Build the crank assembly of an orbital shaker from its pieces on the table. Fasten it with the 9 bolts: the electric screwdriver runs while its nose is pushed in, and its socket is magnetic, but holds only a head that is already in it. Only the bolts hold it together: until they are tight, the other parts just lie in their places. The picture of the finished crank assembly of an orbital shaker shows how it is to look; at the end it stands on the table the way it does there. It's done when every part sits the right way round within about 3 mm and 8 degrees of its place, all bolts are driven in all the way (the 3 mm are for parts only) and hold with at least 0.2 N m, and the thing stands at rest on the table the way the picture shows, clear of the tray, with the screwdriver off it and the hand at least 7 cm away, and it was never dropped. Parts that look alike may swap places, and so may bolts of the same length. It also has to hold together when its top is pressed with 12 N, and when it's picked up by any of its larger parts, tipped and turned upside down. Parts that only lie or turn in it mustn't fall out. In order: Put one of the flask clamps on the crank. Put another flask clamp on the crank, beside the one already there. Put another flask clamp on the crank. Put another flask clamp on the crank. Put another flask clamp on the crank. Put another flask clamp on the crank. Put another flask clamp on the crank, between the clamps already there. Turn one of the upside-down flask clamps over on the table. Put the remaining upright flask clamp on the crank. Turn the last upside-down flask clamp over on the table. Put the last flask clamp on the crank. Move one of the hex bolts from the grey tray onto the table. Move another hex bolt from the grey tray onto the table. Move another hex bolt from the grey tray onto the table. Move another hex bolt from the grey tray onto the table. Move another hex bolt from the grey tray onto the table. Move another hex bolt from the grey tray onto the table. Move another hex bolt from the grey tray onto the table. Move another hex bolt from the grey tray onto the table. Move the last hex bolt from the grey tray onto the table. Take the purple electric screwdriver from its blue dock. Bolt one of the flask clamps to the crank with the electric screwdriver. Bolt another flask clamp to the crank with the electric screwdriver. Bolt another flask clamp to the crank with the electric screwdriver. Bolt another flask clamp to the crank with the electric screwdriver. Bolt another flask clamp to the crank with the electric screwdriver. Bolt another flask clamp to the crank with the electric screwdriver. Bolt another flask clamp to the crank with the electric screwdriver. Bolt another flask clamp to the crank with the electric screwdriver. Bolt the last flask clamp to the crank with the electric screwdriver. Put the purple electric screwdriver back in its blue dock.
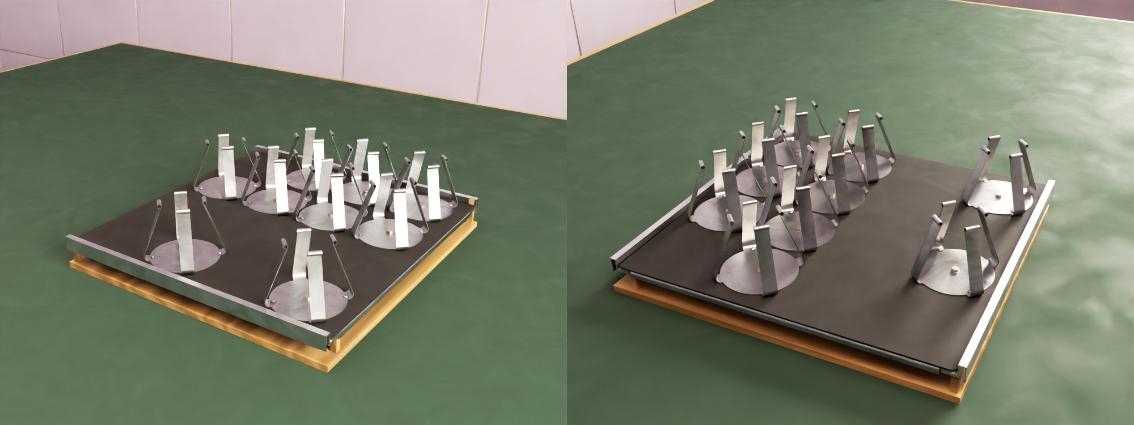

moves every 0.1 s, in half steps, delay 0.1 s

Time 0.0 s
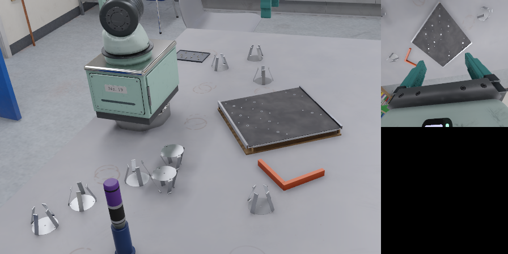C532 R553614586500600500536500593094e478524590

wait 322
R500500500500500500472
R501508508
R500520520500498500500
R501540540500494500500
R502558558500492500500
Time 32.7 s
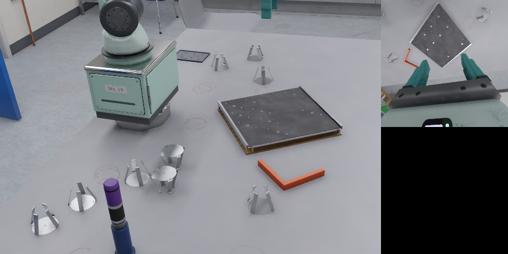C532 R553617589500600500535500594070e478524590

R503570570500492500500
R506576576500490500500
R506580582500490500500
R504576582500490500500
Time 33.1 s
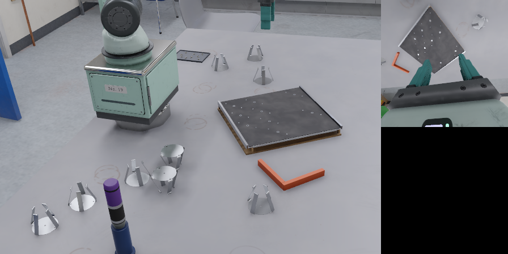C532 R554632603499600500529500596066e485527594

R504576582500490500500
R504580584502490500500
R506580580502490498500
R508576578500490498500
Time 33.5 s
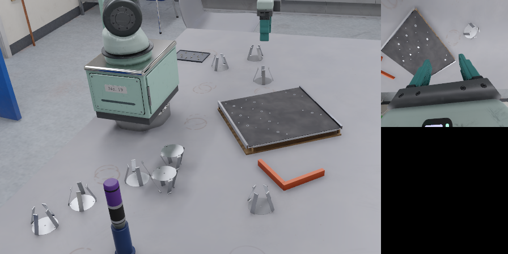C532 R555648620499600500522500597066e495534601

R508576576500490498500
R508578578500490500500
R506580578500488500500
R506578578500488500500
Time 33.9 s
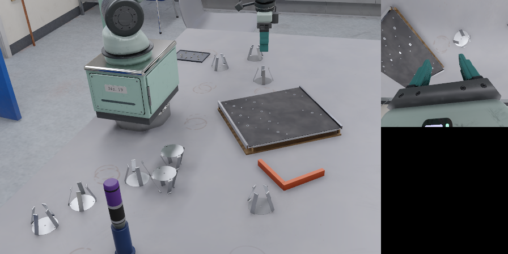C532 R556666638499600499514501599066e507547614

R505572568502492500500
R502566558502494500500
R501552540502494498500
R502540524
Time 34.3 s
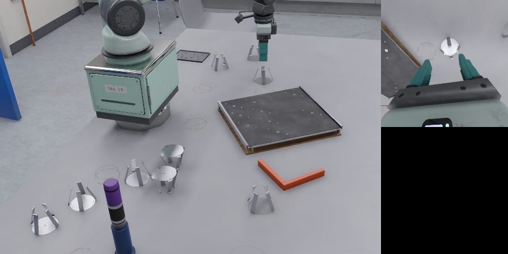C532 R557678649499600500509500600066e512556621

R501524510
R500510502500500500500
R500502500
hold
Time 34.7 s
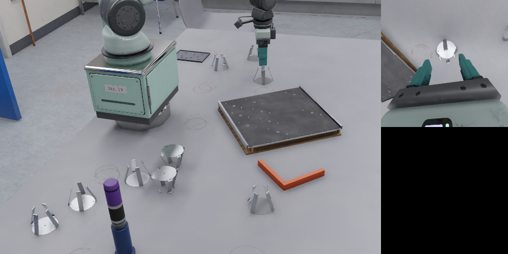C532 R557683651500600500508500600066e514560624

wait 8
R500506502500500500494
R502520504
R504532506500502500500
R505538508
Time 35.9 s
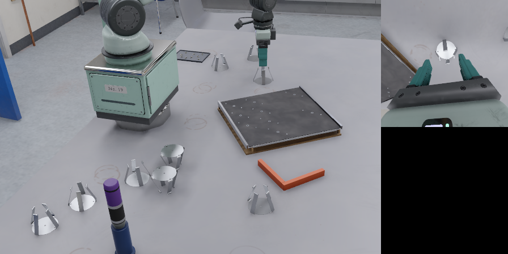C532 R557684651500600500508500600060e515561624

R502536506500502500500
R502530504
R502520500
R500512500
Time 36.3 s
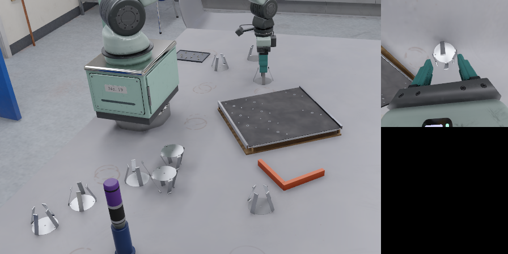C532 R558691652500600500509500600060e517567626

hold
R500500500
R500498500500500500460
R500498500500500500460
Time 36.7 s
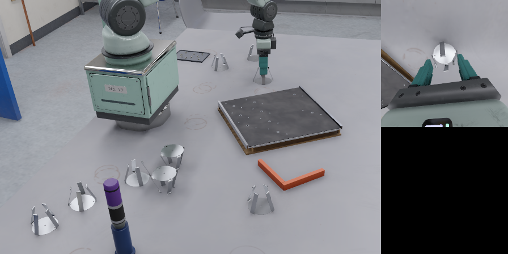C532 R558693652500600500509500600060e518568627

R500500500500500500460
R500500500500500500460
R500500500500500500490
R500500500500500500490
R500494500500500500490
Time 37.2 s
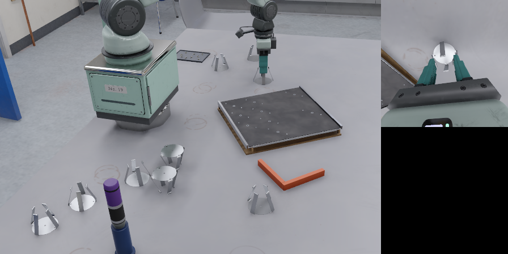C532 R558693652500600500509500600043e518568627

R500480500
R502466500
R502462500
R500470502
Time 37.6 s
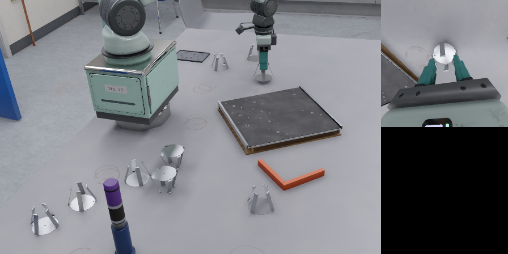C532 R558688652500600500509500600043e516565626

R500484502
hold
hold
hold
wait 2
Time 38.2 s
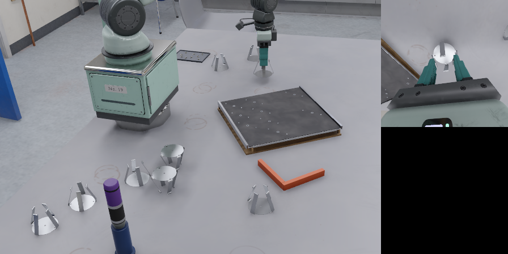C532 R558685653500600500509500600043e515563625

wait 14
R497498488500494500500
R492496473500484500500
R484490447500470500500
R474486424500454500500
R471482404500444500500
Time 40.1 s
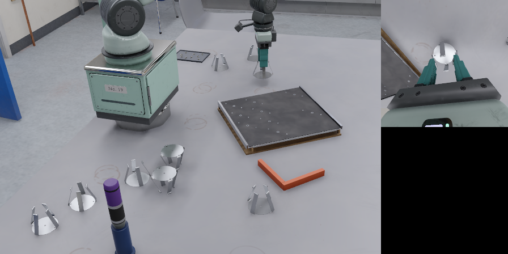C532 R556684647500600500498500600043e515560621

R470484394500438500500
R470484394500438500500
R470482392500436500500
R470482396498436502500
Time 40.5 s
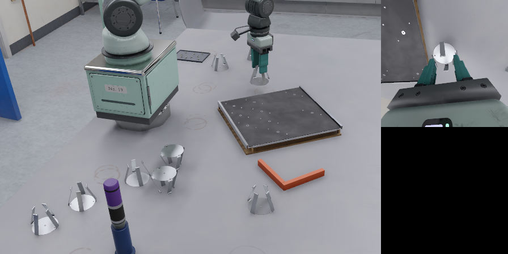C532 R550680624501600501453500588043e513550600

R472484400498438502500
R473492410500444500500
R478502427500456500500
R486516453500470500500
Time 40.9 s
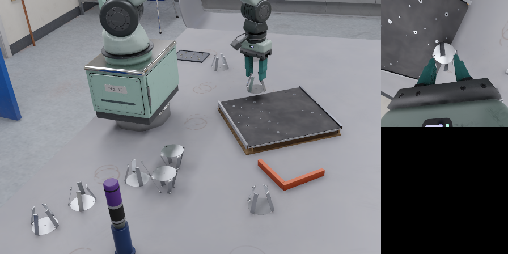C532 R544678605500600501421500561043e510547585

R492524475498484500500
R497520488
R500510496500498500500
hold
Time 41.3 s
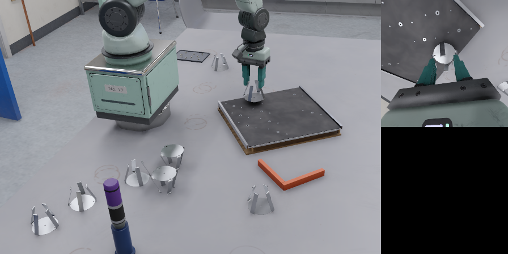C532 R543682600500600500415500553043e512549583

hold
hold
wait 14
R500502500
R500510500
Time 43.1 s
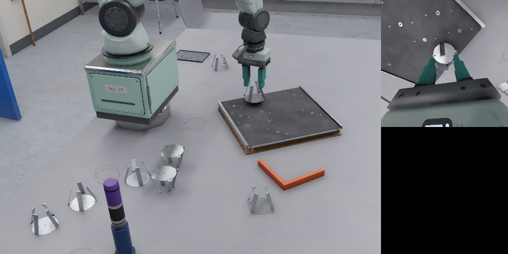C532 R543682599500600500415500552043e512549583

R502516500
R502516498
R502512498
R500508500
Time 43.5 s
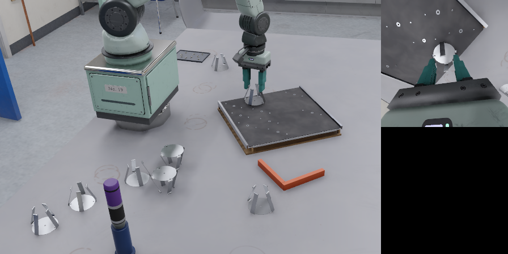C532 R543685599500600500415500552043e514551584

R500506502
R500506500
hold
hold
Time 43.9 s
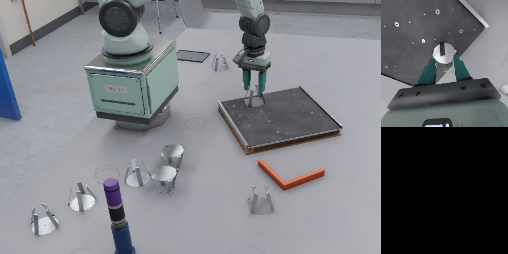C532 R543686599500600500415500552043e515552584

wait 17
R500502500500500500514
R500502500500500500511
hold
hold
hold
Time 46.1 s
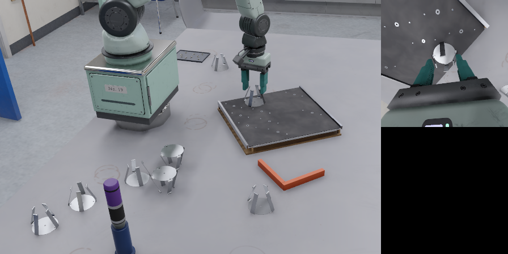C532 R543686599500600500415500552054e515552584

R500490500
R500474500500500500512
R497468512
R490474529
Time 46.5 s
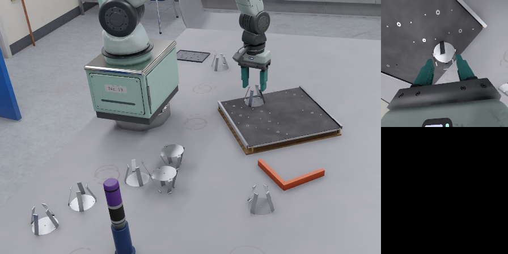C532 R543682600500600500415500552063e512549583

R482484558
R478492580
R473498594
R472502604
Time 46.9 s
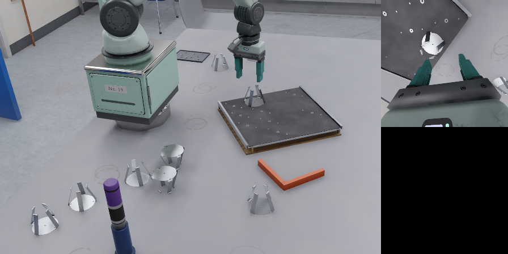C532 R539680615500600500415500552066e511547595

R474502604
R474504606500498500500
R474504604
R474502606
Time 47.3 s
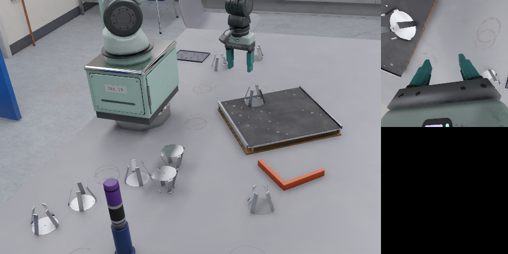C532 R534680634500600500414500552066e510547607

R474500606
R472500606
R472498606
R472496606500498500500
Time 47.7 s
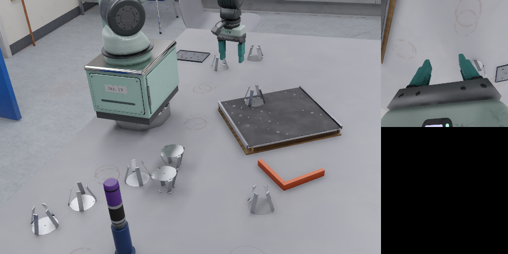C532 R528680655500600500414500552066e507550622

R472496606
R472500606
R474504598
R476504582e489524543
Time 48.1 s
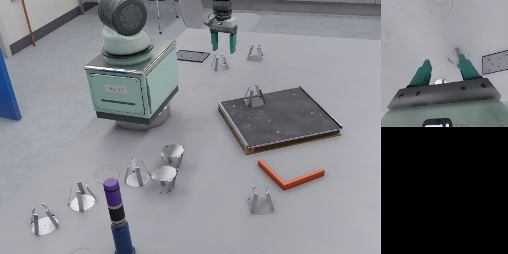C532 R522680677500600500414500551066e503553635

R481508562
R489514541
R496514520
hold
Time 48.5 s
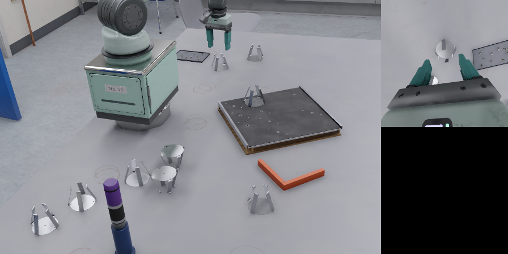C532 R519682688500600499414500551066e501558642

hold
hold
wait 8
R502504500500500500494
R502516500
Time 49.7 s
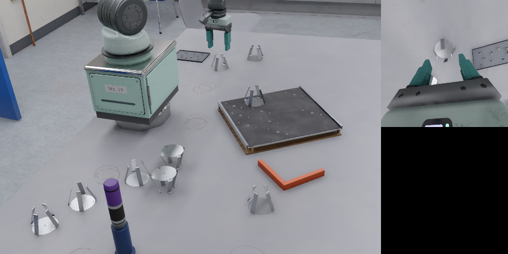C532 R519683689500600500414500551066e501559643

R502530500
R502536502500502500500
R502536502
R500532500
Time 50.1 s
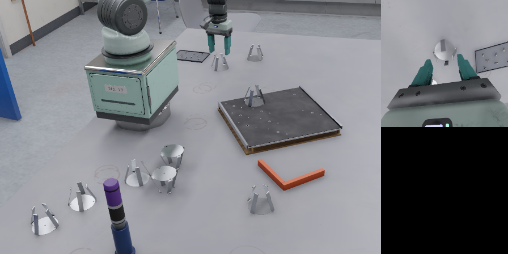C532 R519689689500600500414500552060e502564646

R500524500
R500512500
R500504500
R500500500500500500460
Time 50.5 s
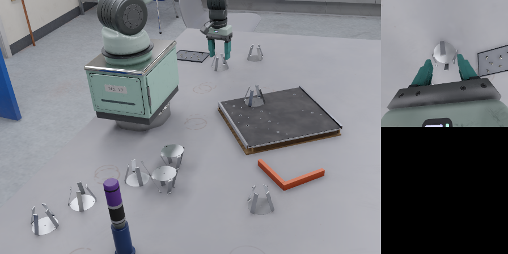C532 R519693689500600500414500552060e503566647

R500500500500500500460
R500500500502500500460
R500500500500500500460
R500500500500500500490
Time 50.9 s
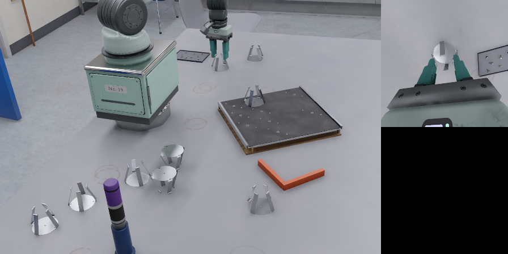C532 R519693689500600500414500552043e503566647

R500490500500500500490
R500474500500500500490
R500464502
R500466500
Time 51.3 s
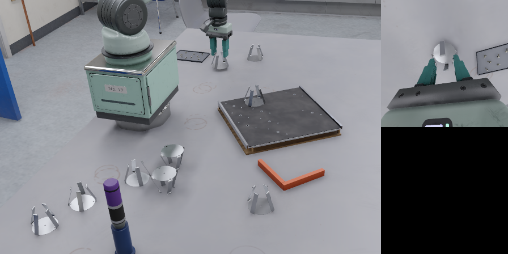C532 R519689689500600500414500552043e503564646

R500476498
hold
hold
hold
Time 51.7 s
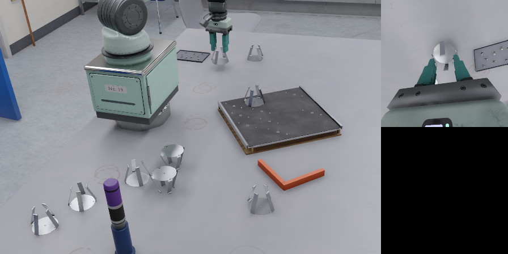C532 R519685689500600500414500552043e502561644

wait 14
R500498496500498500500
R500496480500492500500
R501494462500482500500
R503494438500470500500
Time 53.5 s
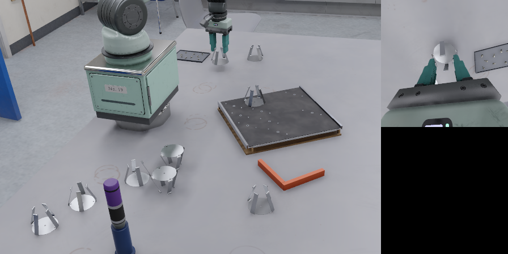C532 R519685686500600500413500549043e502560643

R504492417500460500500
R507490403500454500500
R506490393500450500500
R506490393500450500500
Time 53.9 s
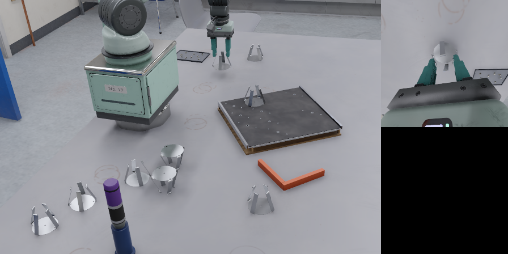C532 R520683669500600500402500521043e505554633

R508490391500450500500
R508490391498450500500
R506490391498450500500
R506490395498450500500
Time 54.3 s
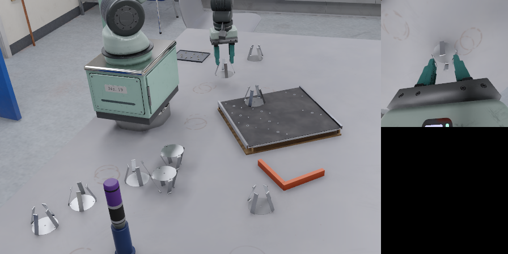C532 R522681647500600500401500486043e507549618

R506490397500450500500
R508488393500450500500
R506488395500450500500
R506490395498450500500
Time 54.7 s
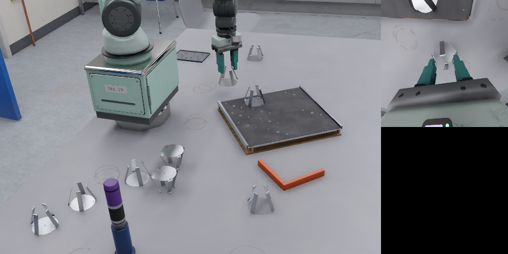C532 R523679625500600501412500452043e508545601

R506492397498450500500
R506494397500452500500
R507498405500456502500
R506508423500464500500
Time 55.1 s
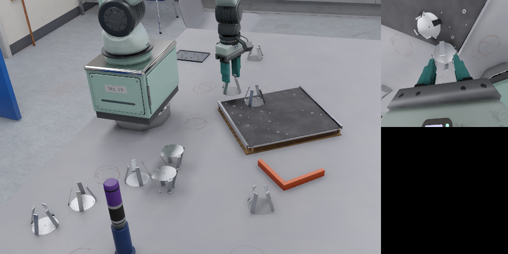C532 R525677602500600500437500422043e505543577

R506518445500474500500
R502522470500484500500
R501522488
R500514498
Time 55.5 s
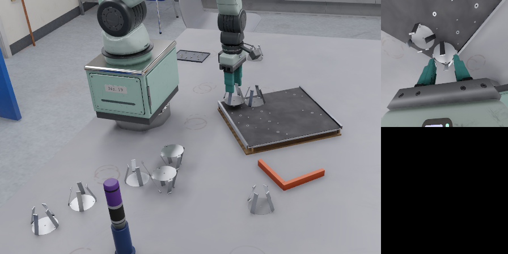C532 R525681595500600501448500415043e506546571

hold
hold
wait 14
R500506500
R500514504
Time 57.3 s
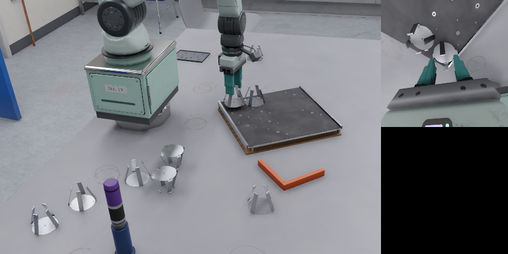C532 R525682595500600501448500415043e508547573

R500516504
R500512504
R500508502
R500508502
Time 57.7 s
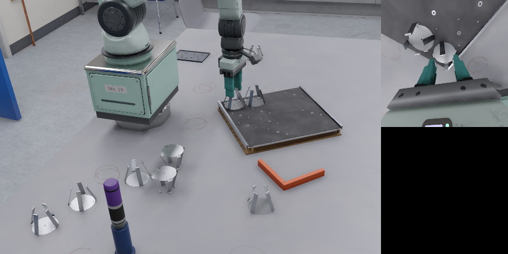C532 R525685595500600501448500415043e510549575

R500506500
hold
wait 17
R500502500500500500515
R500502500500500500511
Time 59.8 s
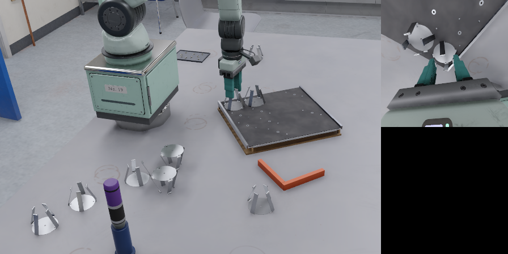C532 R525686595500600500448500415043e511549576

hold
hold
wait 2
R500492500
R500476498
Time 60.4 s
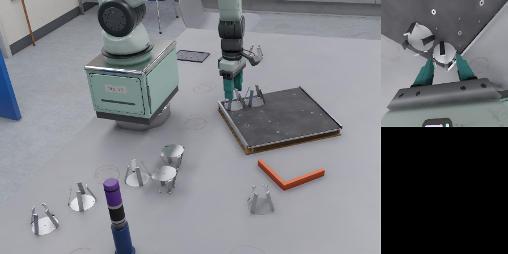C532 R525686595500600500448500415054e511549576

R497468490500508500512
R494472474500522500500
R488484455500542500500
R487494437500558500500
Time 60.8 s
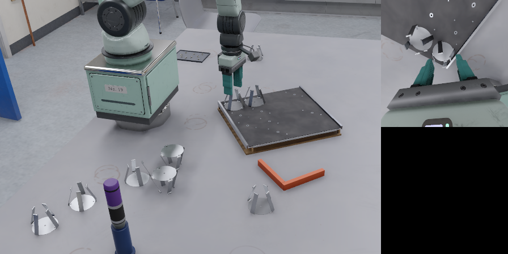C532 R524680592500600500439500420062e505544571

R484500421500572500500
R483502415500578500500
R479502415500580500500
R475500416500580500500
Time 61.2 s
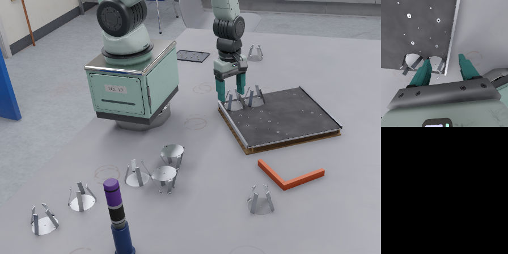C532 R522680578500600500411500454066e502543567

R470498422500578500500
R464498421500580500500
R458500421500580500500
R454502425500580502500
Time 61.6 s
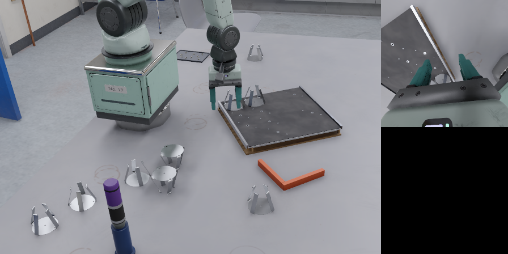C532 R516680562500600501400500509066e496542559

R449500432500580502500
R447500436498578500500
R443498436498580500500
R441500440500578500500
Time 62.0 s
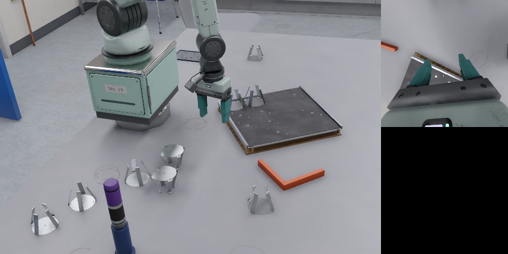C532 R505680545500600500426500567066e488541550

R433500441500578500500
R429500443500578500500
R430498447500578500500
R426496450500580500500
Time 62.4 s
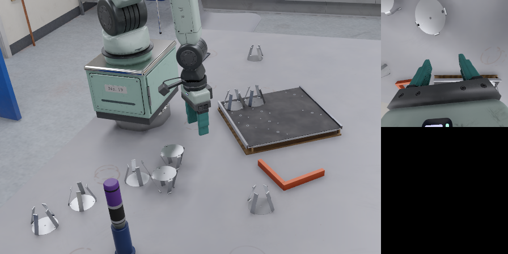C532 R491680533501600500473500596066e478541541

R426496454500578502500
R424498456500580502500
R425500458500580500500
R425500460500578500500
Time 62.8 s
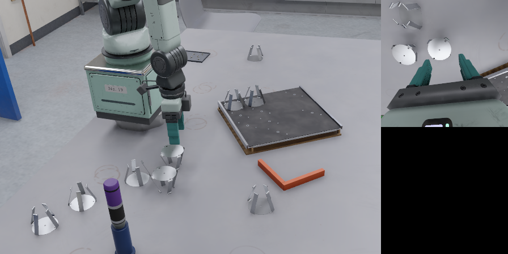C532 R478679525500600500522500597066e469541537

R423500462500576500500
R421502462500578500500
R421504466500576502500
R427508470500570502500
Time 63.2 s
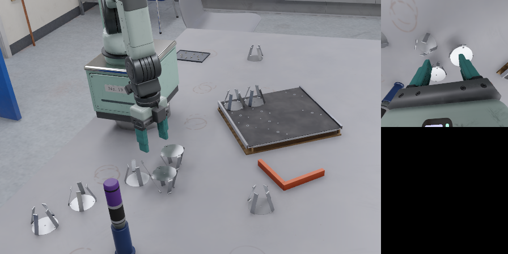C532 R460680516501600500576499565066e453541531

R444510476500554500500
R463514485500536500500
R481512491498518500500
R492508497
